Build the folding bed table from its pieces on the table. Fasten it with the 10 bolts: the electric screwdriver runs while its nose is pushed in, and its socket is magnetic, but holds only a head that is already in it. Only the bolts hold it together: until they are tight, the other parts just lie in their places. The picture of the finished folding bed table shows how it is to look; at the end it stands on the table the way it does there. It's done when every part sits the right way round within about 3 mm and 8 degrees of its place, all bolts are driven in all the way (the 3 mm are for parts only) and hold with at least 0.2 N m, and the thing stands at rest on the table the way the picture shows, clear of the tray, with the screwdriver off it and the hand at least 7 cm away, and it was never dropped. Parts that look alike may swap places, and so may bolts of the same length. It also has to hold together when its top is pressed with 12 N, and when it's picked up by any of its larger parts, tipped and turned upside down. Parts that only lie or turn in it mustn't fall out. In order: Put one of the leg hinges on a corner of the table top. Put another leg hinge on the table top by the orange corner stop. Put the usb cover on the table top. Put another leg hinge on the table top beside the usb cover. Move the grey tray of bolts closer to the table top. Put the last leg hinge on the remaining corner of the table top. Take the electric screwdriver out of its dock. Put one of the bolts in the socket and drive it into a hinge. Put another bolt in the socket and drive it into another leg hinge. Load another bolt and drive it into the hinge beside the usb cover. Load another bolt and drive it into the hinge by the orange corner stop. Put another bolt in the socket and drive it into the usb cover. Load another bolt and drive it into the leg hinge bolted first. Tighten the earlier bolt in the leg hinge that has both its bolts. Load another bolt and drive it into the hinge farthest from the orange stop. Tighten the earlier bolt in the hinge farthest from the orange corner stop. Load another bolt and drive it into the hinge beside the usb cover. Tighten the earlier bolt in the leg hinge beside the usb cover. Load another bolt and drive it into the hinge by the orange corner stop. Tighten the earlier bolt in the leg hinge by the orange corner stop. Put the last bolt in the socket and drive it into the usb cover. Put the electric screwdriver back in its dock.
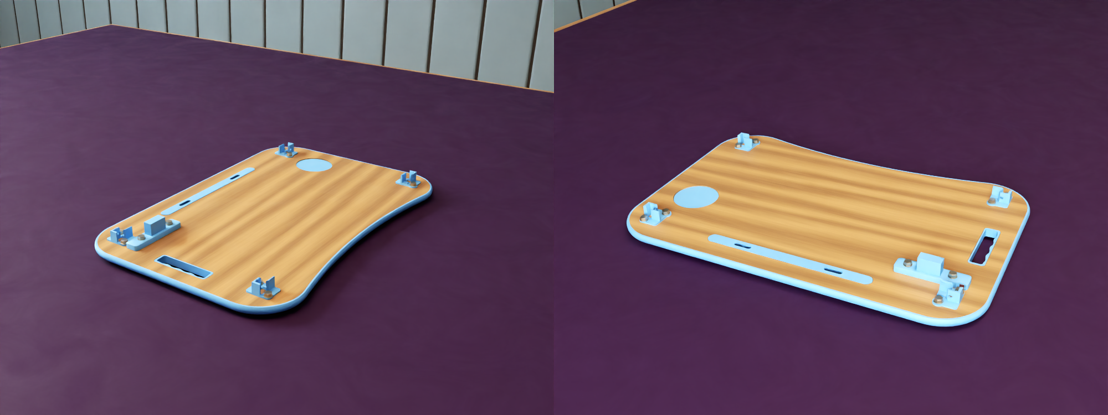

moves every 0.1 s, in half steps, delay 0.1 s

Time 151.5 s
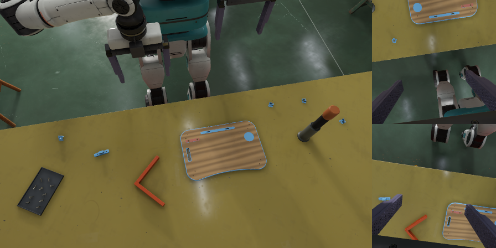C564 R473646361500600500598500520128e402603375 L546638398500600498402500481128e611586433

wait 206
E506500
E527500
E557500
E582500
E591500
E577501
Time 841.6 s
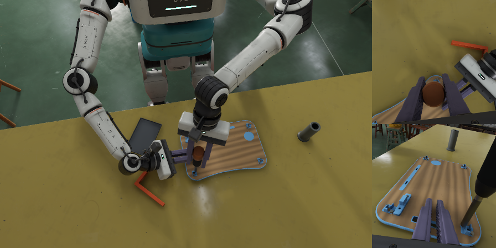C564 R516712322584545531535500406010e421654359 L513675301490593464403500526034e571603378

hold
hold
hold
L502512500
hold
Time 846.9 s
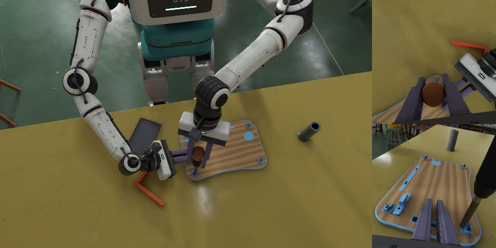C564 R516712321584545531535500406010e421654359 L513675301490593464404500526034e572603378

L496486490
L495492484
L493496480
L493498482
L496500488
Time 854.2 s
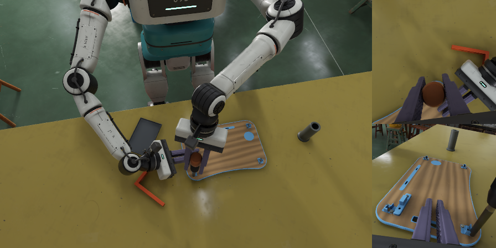C564 R516712322584545531535500406010e421654359 L512676297490593464404500526034e567606376

hold
hold
hold
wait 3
L500504498
L500500498
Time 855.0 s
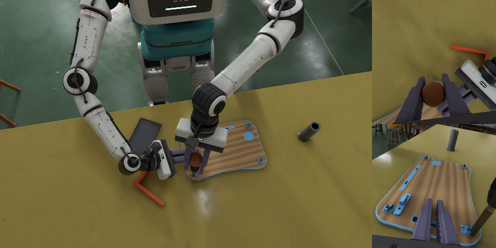C564 R516712322584545531535500406010e421654359 L512676297490593464404500526034e567606376

L500500500
hold
hold
hold
hold
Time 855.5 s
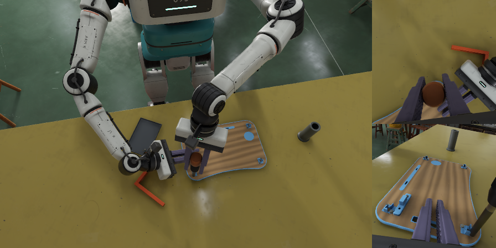C564 R516712322584545531535500406010e421654359 L512676297490593464404500526034e567605376

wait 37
L500500498
L500496498
L500492500
L500484500
L500472500
L500466502
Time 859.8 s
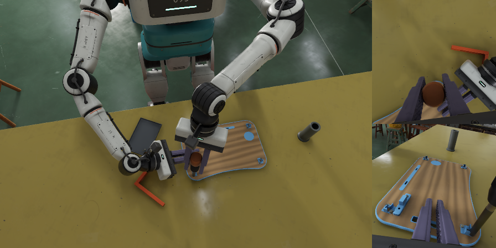C564 R516712322584545531535500406010e421654359 L512675296490593464404500526034e567605376

L498458504
L498450512500502500500
R498502500 L493440526500504500500
R498494500 L486436540500506500500e511454518
R496482502498500504500 L482434555500506500500
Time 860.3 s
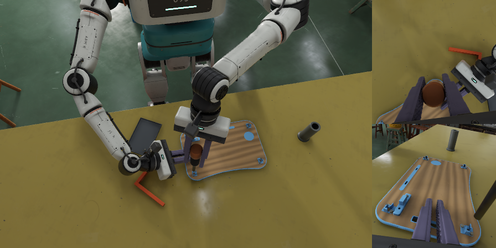C564 R516712322583545531535500406010e420654359 L511662300490593464404500528034e568599378

R490470502496500506503 L481440569500508500500
R476470501489498514503 L479452577502510500500
R458476502479496523503e452434494 L477464577502510500500
R434488503471492537503 L477480577502510500500
R416498505464488547496 L479492575500510500500
